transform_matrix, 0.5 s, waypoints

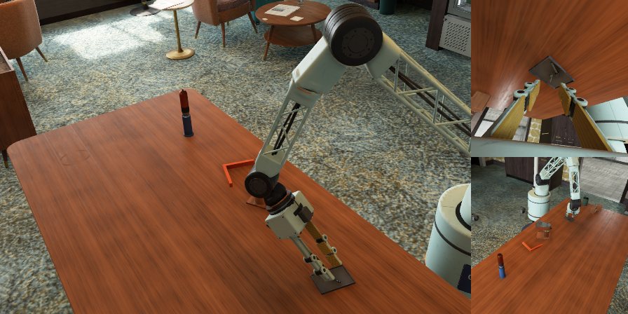R 279 -466 60, 16 62 -77, -97 26 0, 51. Base. Camera 1296 -429 1161, -79 -24 -57, -25 97 -6
matrix: -0.202 -0.966 0.162 0.279 -0.742 0.258 0.618 -0.466 -0.639 0.005 -0.769 0.060; gripper: 0.051
base: 0.000 0.000 0.000

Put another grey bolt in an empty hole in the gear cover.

matrix: -0.202 -0.966 0.162 0.278 -0.742 0.258 0.618 -0.464 -0.639 0.005 -0.769 0.029; gripper: 0.019
